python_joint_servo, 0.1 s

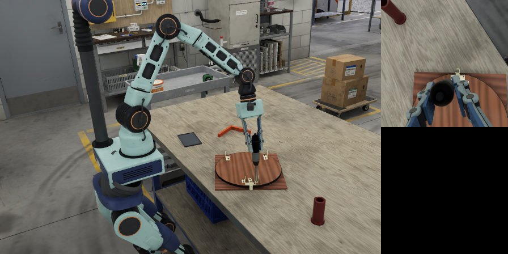R joints -9 25 -30 110 -9 44 92, 453 -213 949, -3 -32 -95, -97 24 -5, 30. Torso joints 331. Base. Camera -314 -1274 1635, 38 83 -41, 90 -44 -6
arm.servo_j([-0.158, 0.438, -0.530, 1.922, -0.154, 0.769, 1.604])
arm.gripper.move(0.030)
torso.move(0.331)
base.move(0.000, 0.000, 0.000)

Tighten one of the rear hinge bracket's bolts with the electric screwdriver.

arm.servo_j([-0.161, 0.433, -0.532, 1.924, -0.157, 0.771, 1.605])
arm.gripper.move(0.015)
